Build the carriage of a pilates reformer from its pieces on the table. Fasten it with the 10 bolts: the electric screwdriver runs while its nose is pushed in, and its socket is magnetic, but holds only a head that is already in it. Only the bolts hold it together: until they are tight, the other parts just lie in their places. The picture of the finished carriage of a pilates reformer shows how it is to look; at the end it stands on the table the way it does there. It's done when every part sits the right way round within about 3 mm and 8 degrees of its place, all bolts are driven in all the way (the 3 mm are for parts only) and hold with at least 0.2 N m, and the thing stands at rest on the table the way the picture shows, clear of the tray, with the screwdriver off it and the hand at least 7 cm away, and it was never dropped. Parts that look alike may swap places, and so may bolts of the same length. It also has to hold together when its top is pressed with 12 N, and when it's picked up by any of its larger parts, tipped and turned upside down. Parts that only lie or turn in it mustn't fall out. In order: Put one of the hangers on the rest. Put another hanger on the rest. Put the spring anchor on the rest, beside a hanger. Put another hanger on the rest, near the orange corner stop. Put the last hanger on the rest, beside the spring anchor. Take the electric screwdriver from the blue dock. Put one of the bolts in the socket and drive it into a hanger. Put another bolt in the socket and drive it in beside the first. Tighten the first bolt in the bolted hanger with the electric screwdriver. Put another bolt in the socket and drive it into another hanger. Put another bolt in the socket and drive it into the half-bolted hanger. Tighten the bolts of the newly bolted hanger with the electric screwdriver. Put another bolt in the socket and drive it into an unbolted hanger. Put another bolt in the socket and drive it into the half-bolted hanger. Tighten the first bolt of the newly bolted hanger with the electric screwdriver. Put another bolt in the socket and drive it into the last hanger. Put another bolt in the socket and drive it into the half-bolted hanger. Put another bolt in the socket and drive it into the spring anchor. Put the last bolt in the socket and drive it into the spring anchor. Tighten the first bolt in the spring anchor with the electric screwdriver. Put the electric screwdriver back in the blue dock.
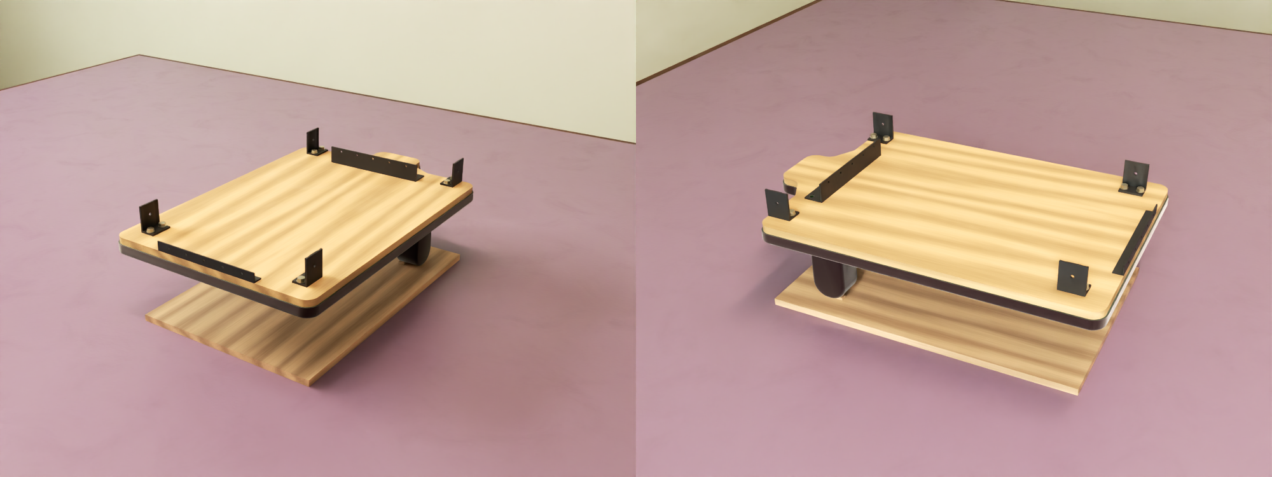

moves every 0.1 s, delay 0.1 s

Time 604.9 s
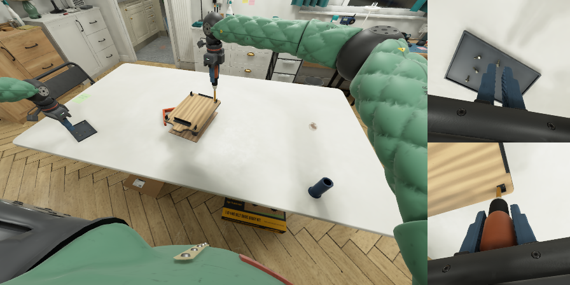C550 R501594434502600499549500587034e594533348 L317638393499600499407500538011e315517283

R503498498
R502498499
R501498500
R500498500
R500498499
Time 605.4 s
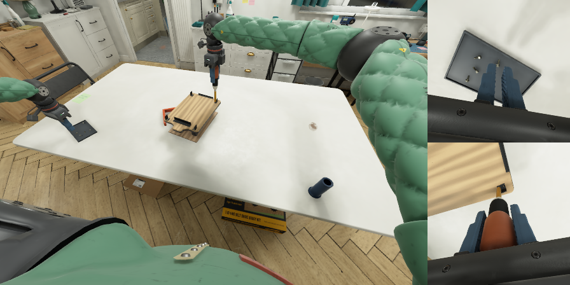C550 R501594434502600499549500587034e594533348 L317638393499600499407500538011e315517283

R500497498
R501497499
R502497500
R502498499
hold
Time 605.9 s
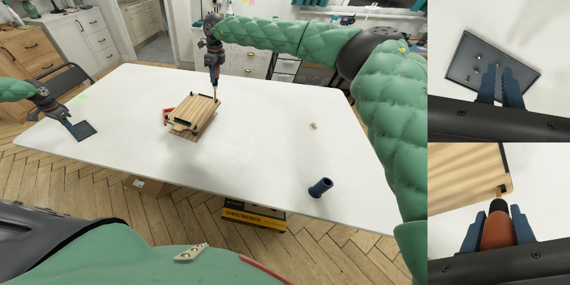C550 R501594435502600499549500587034e594533348 L317638393499600499407500538011e315517283

hold
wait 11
R501498499
R501499499
R501500499
R501499498
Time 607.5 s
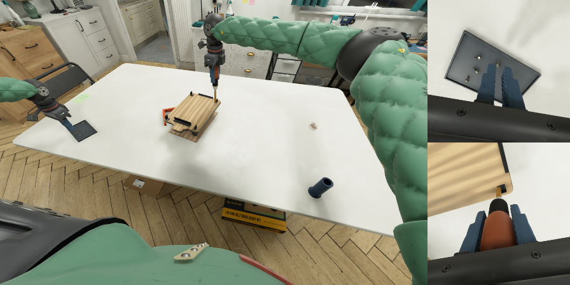C550 R502595435502600499549500587034e594534348 L317638393499600499407500538011e315517283

hold
R502499498
R502499499
R501499500
R500499500
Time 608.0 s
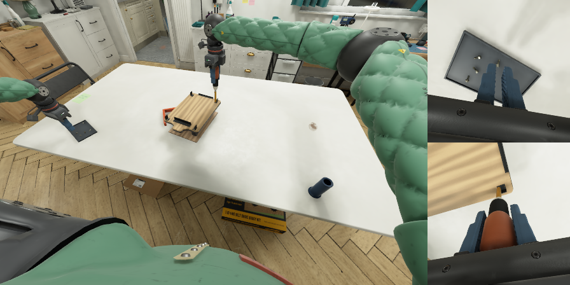C550 R502595435502600499549500587034e594534348 L317638393499600499407500538011e315517283

R499499499
R499499498
R500499497
R502498497
R502498498
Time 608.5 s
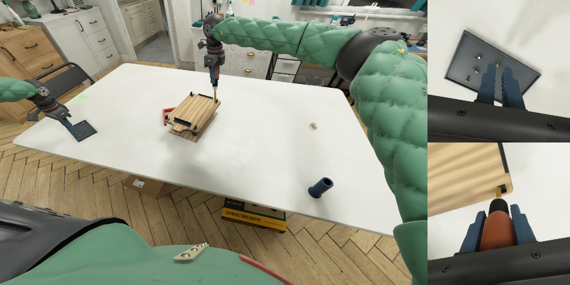C550 R501595435502600499549500587034e594534348 L317638393499600499407500538011e315517283

R501498500
hold
hold
hold
hold
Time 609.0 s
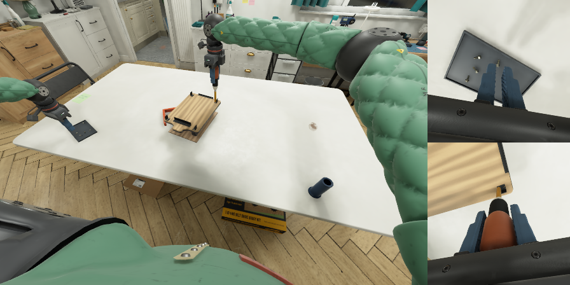C550 R502595435502600498549500587034e594534348 L317638393499600499407500538011e315517283

hold
hold
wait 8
R500498498
R500497498
hold
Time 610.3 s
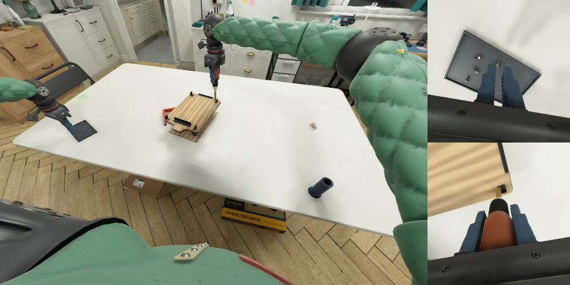C550 R502595435502600499549500587034e594534348 L317638393499600499407500538011e315517283

R501498499
hold
hold
R500498499
R499498499
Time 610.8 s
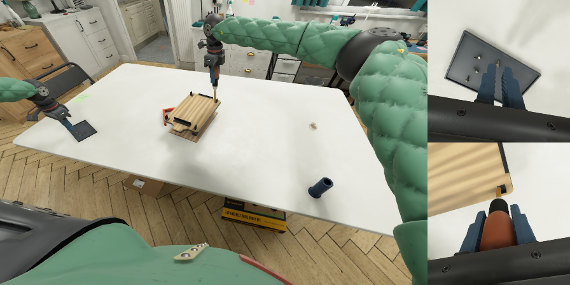C550 R501595435502600499549500587034e594534348 L317638393499600499407500538011e315517283

R500498497
hold
R502498497
R502498498
R502498500
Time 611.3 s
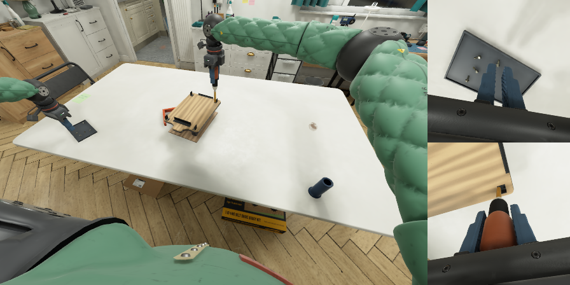C550 R501595434502600499549500587034e594534348 L317638393499600499407500538011e315517283

hold
R500498499
hold
hold
hold
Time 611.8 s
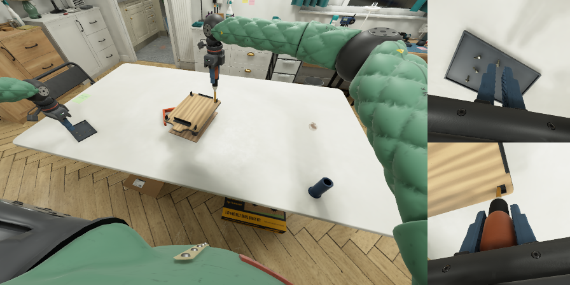C550 R501595435502600499549500587034e594534348 L317638393499600499407500538011e315517283

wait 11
R501499498
R502500498
R502502499
R502504499
R502504499
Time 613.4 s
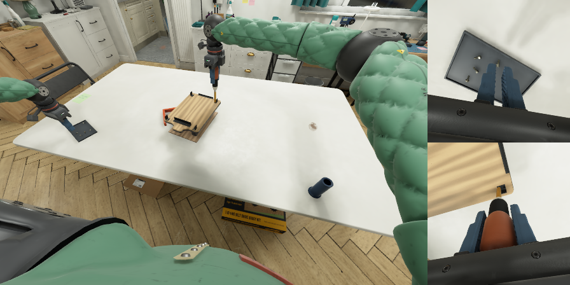C550 R501595435502600499549500587034e594534348 L317638393499600499407500538011e315517283

R502504499
R501504499
R501504499
hold
R502504499
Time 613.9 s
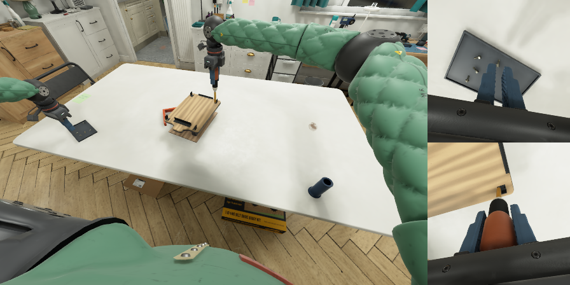C550 R501596435502600498549500587034e594535348 L317638393499600499407500538011e315518284

hold
hold
hold
hold
R501503498
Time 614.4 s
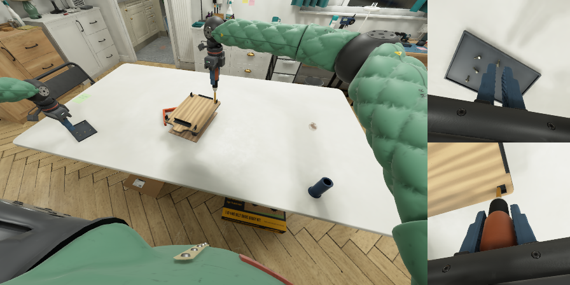C550 R501597435502600498549501587034e594535348 L317638393499600499407500538011e315518284

hold
hold
hold
R502503499
hold
